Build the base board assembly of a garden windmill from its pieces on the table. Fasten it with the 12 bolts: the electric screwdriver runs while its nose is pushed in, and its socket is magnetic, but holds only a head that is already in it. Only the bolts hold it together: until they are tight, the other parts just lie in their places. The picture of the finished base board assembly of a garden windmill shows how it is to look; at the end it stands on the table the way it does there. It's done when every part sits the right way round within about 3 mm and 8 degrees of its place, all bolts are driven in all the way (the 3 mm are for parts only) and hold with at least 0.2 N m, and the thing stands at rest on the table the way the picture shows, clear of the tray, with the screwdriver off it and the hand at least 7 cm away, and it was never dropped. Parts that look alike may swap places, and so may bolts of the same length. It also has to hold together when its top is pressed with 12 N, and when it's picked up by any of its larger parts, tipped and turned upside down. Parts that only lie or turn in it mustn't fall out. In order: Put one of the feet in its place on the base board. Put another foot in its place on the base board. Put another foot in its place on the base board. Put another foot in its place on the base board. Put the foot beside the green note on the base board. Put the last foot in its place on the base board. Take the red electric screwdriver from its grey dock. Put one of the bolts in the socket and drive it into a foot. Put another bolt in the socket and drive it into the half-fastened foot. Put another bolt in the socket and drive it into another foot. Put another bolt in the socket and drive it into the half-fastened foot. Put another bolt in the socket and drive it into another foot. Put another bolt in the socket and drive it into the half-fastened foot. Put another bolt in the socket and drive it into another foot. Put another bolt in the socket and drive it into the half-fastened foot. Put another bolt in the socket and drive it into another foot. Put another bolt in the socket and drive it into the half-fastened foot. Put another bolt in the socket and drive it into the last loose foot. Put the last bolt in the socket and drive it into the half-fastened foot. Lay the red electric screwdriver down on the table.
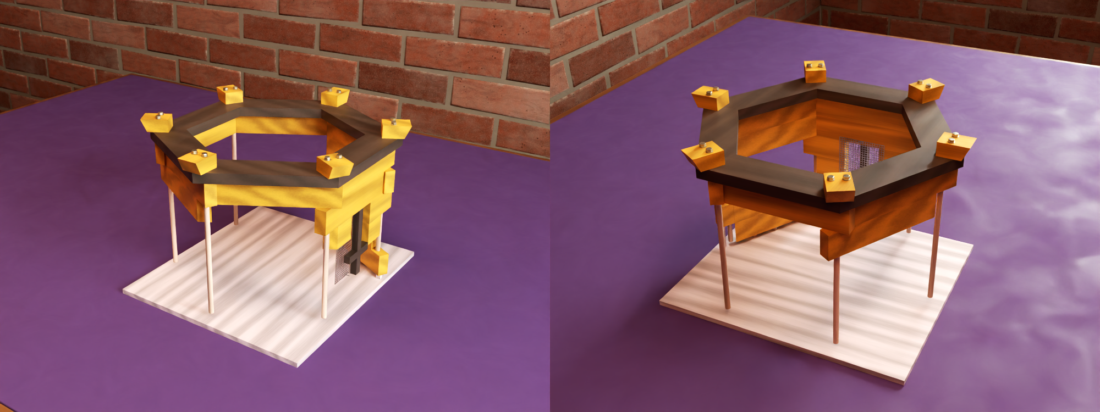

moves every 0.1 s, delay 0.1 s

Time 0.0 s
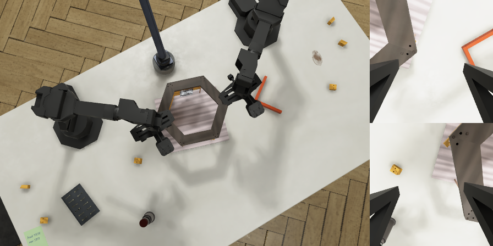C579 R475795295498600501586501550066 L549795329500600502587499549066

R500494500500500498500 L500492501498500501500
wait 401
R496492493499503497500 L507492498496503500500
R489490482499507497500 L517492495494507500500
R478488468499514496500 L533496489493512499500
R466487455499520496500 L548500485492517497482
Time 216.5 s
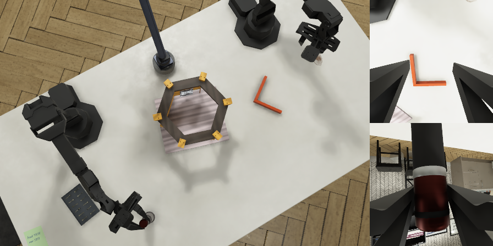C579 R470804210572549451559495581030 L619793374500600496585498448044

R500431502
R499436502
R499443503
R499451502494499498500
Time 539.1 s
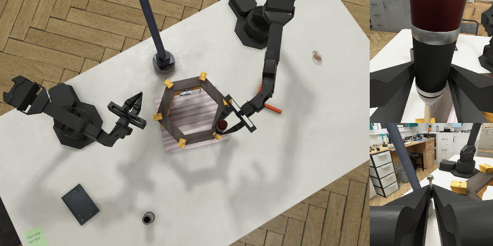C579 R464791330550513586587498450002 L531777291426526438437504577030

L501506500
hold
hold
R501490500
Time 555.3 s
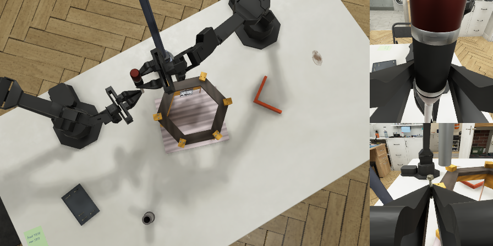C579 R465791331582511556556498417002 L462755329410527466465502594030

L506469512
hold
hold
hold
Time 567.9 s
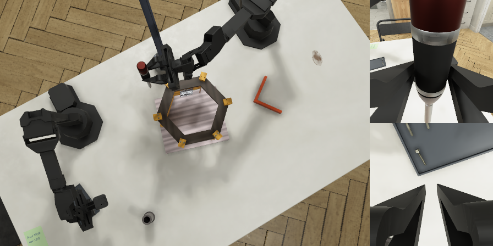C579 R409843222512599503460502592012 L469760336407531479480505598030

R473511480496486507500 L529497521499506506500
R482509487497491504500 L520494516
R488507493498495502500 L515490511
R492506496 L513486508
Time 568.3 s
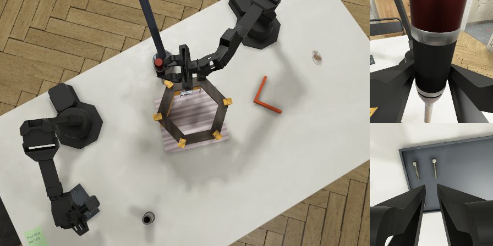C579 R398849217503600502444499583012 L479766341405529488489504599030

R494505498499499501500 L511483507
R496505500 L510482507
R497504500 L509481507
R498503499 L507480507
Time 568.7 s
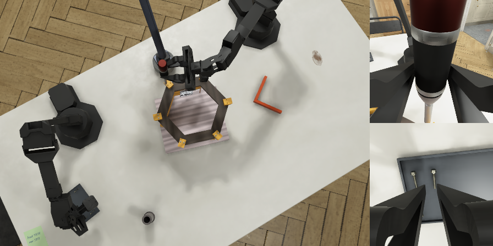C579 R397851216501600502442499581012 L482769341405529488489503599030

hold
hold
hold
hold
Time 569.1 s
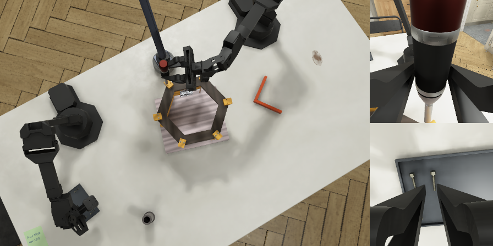C579 R397852216501600502442499581012 L482770341405529489489503599030

L505476506496499504500
hold
L505476506
hold
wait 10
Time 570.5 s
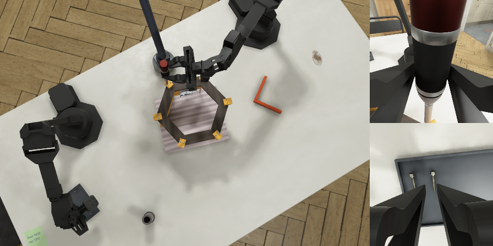C579 R397852216501600502442499581012 L482770341405529488488503599030

hold
hold
hold
hold
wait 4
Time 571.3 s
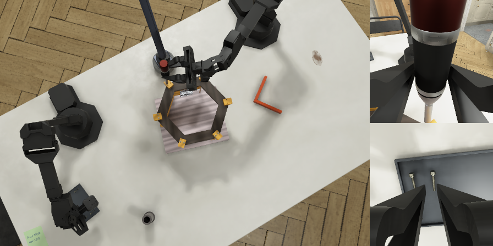C579 R397852216501600502442499581012 L482770341405529488488503599030

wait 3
R498499499
R498501499 L505477506
R497504500 L505478506
R497506500
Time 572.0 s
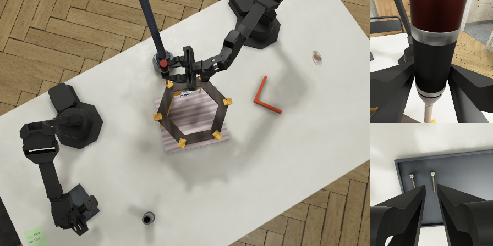C579 R396852216501600502442499581012 L483770341405529488488503599030

R496507500 L506478506
R497507500 L506477506
R497507500
R498505500 L506477505
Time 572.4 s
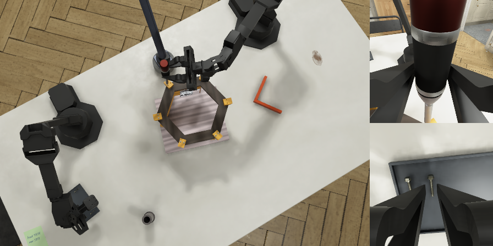C579 R396855216501600502442499581012 L483771342405529488489503599030

R498504500
R498504500 L506479505
R498504499 L506479505
L505480505
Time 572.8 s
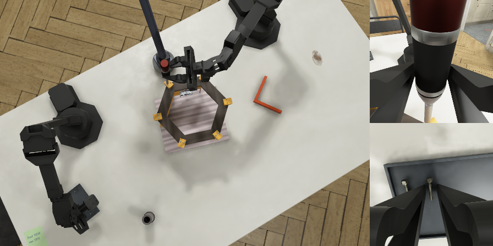C579 R396857217501600502442499581012 L483771342405529488489503599030

L505480505
L505481505
L505482505
hold
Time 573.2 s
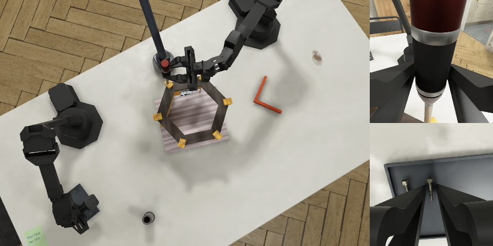C579 R396857217501600502442499581011 L483771342405528488489504599030

hold
hold
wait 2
R498502499500500500497 L503482503498500503500
R498501500 L501482501499500502500
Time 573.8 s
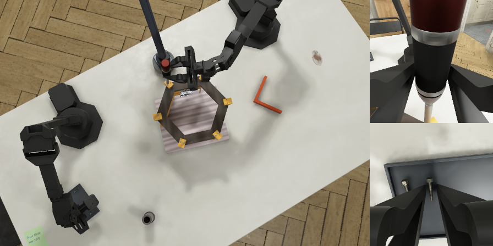C579 R396857217501600501442500581011 L483772342405528488489504599030

R498501500500500500497 L499481499
L496479499
L494479500498501502500
L492479501
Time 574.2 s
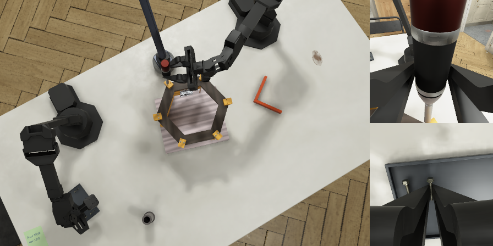C579 R396857216501600501441500581002 L483770341405528488488503599030

R498500500500501500497 L492480501
L494486501
R498497499 L498489502499500503500
R498486496498500500505 L504484504498499503500
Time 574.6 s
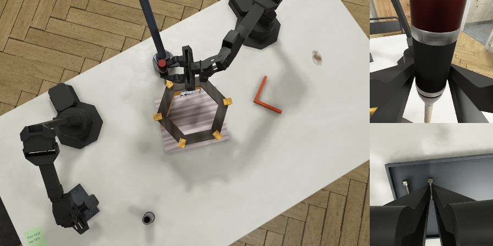C579 R396857216501600501441500581002 L481769341405529489489503599030

R498476493496499500500 L507480506497499504500
R499468492496498499500 L509480507
R500464491 L510478506
R501467492495498499500
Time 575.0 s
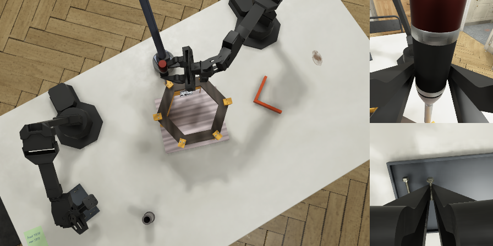C579 R395853217501600502440499580002 L482770341405529489489503599030

R501473493
hold
hold
L504476507
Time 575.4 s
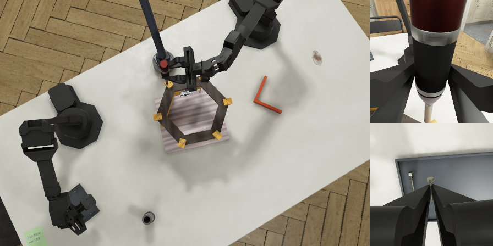C579 R395849217502600502440500580002 L483770341405529488489503599030

hold
hold
hold
hold
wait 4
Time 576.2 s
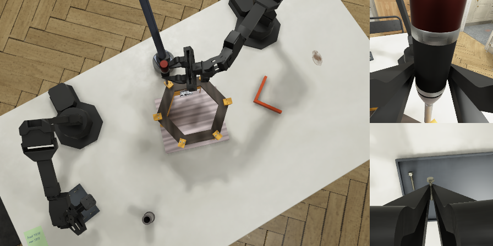C579 R395849217502600501440500580002 L483770341405529488489503599030

hold
hold
hold
hold
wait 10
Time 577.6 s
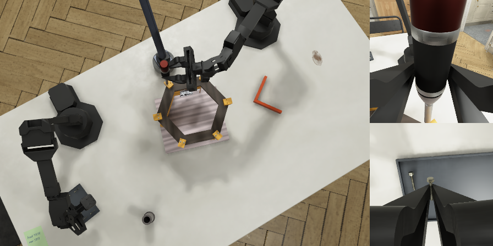C579 R395849216502600501440500580002 L483770341405529488489503599030

hold
hold
hold
hold
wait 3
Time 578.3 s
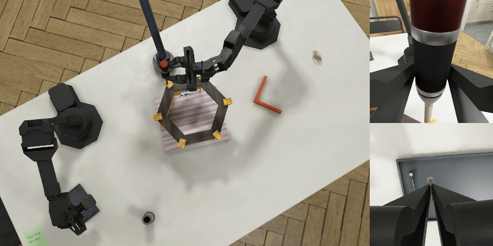C579 R395849216502600501440500580002 L483770341405529488489503599030

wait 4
L504477506
hold
L505478506
hold
L506479506
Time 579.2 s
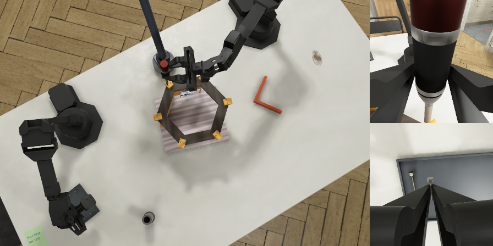C579 R395849216502600501440500580002 L483770341405529488489503599030

hold
L506478506
L506478506
L505479507
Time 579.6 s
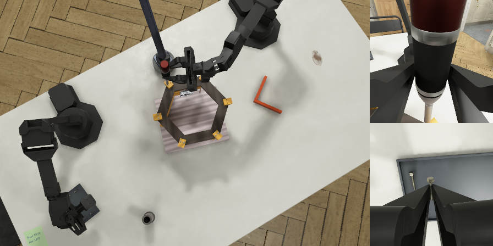C579 R395849216502600501440500580002 L483771341405529488489503599030

L505480507
hold
L504480506
L504480506
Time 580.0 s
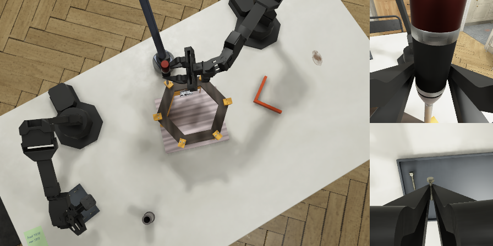C579 R395849216502600501440500580002 L483772341405529489489503599030

L504480505
L504480505
hold
L504478505
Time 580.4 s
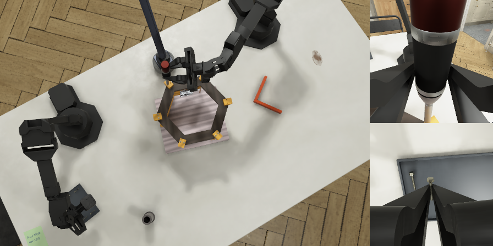C579 R395849216502600501440500580002 L483773341405529489489503599030

hold
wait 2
L504480505
L504484504
L504486504
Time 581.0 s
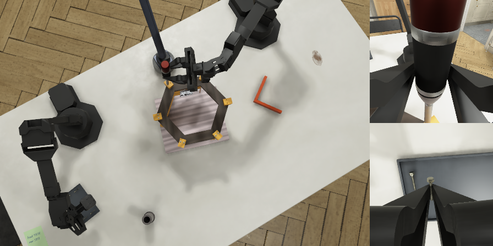C579 R395849216502600501440500580002 L483773341405529489489503599030

L504485503
L504484503
L503484503
L503485503
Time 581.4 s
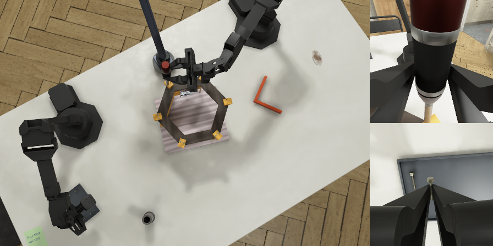C579 R395849216502600501440500580002 L483775342405528489489504599030

L503485503
hold
hold
L503483503
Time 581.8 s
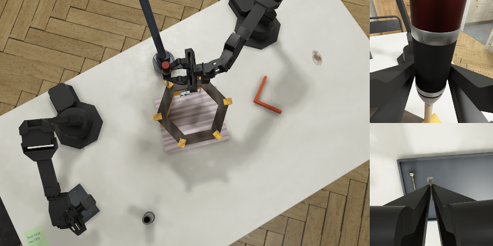C579 R395849216502600501440500580002 L484775341405528488489504599030

hold
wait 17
R501487495
R506479497497503498500
R512470501498506497500 L502484503
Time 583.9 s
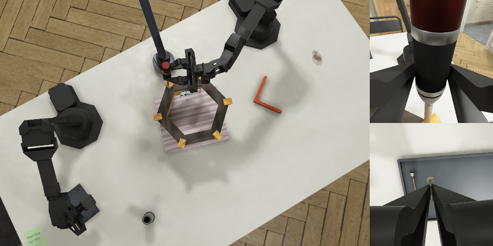C579 R395848216502600501440500580002 L484775341405528488489504599030

R525466511500514494500 L502488503
R537468522504521491500 L501492502499499502500
R546472530507526489500 L501496501
R550477535510528489500 L501500501499500500500
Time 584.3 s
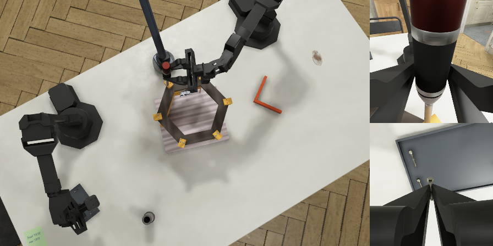C579 R403842221508600504455500589002 L484776341404527488488503599030

R550479537512528490500 L500503501499500499500
R549479538513528490500 L500506501
R548479541515528491500 L500508501500500498500
R547479543516528492500 L500509501
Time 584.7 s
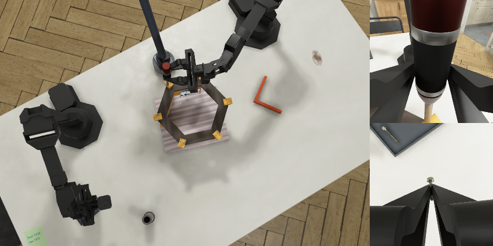C579 R418838233521597515487488598002 L484776341404527488488503599030

R546478544518527493500 L500509502500501498500
R545477544519526494500 L501509502
R542477544521526495500 L500509502
R541477545522526496500
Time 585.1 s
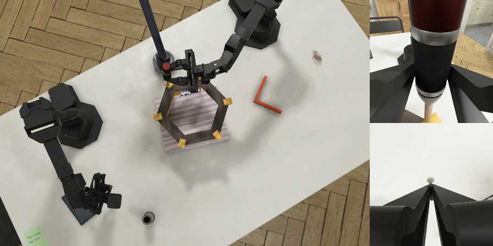C579 R432833246534590526517467593002 L484777341404527487488503599030

R539477547524525498500
R538477550525524499500
R534476552526522500500 L500508502
R531474554528522501500
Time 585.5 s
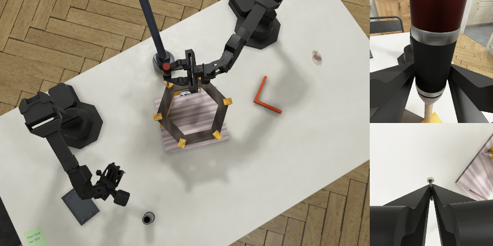C579 R445828261544581539543443570002 L484777341404527487488502599030

R528471554529521503500 L500508502
R527469553530520505500
R524468553532518506500 L500509502
R521467553533517508500
